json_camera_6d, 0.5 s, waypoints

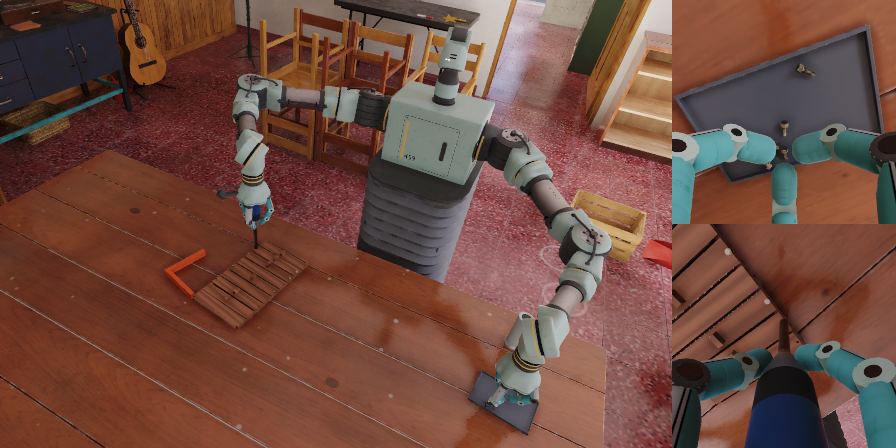R -244 -8 1346, -8 76 65, 20 -62 76, 21, tips 0 -18 146, 18 7 146, -15 10 146. L 399 413 1066, -8 77 64, 91 32 -27, 14, tips 0 15 132, 13 -8 133, -12 -7 132. Base. Camera 997, 8 -77 -64
{"right": {"position": [-0.244, -0.008, 1.346], "rotation": [-0.977, -0.190, 0.097, 0.196, -0.623, 0.757], "gripper": 0.021, "thumb": [0.000, -0.018, 0.146], "index": [0.018, 0.007, 0.146], "middle": [-0.015, 0.010, 0.146]}, "left": {"position": [0.399, 0.413, 1.066], "rotation": [0.410, -0.559, 0.721, 0.909, 0.320, -0.269], "gripper": 0.014, "thumb": [0.000, 0.015, 0.132], "index": [0.013, -0.008, 0.133], "middle": [-0.012, -0.007, 0.132]}, "base": [0.000, 0.000, 0.000]}

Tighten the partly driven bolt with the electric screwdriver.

{"right": {"position": [-0.245, -0.009, 1.347], "rotation": [-0.976, -0.194, 0.096, 0.198, -0.624, 0.756], "gripper": 0.006, "thumb": [-0.002, -0.001, 0.136], "index": [-0.012, -0.002, 0.128], "middle": [0.009, -0.008, 0.127]}, "left": {"position": [0.399, 0.412, 1.066], "rotation": [0.410, -0.559, 0.721, 0.909, 0.319, -0.269], "gripper": 0.014, "thumb": [0.000, 0.015, 0.132], "index": [0.013, -0.007, 0.132], "middle": [-0.012, -0.007, 0.132]}, "base": [0.000, 0.000, 0.000]}
